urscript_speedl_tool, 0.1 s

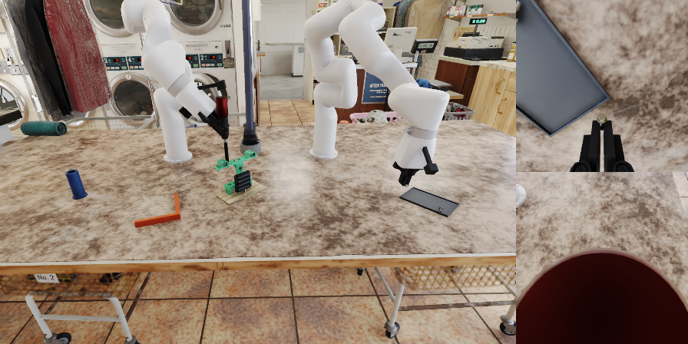R -128 272 877, 66 75 -3, -4 0 -100, 29. L 469 457 840, -10 99 3, -99 -10 -8, 3. Camera 525, -1 45 89, 100 3 0

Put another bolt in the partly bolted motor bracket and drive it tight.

speedl(in_tool([0.000, 0.000, 0.000, 0.00, 0.00, 0.00]), a=5) # right
rq_move(255) # right
speedl(in_tool([-0.010, 0.228, -0.005, -0.41, -0.20, 0.95]), a=5) # left
rq_move(255) # left
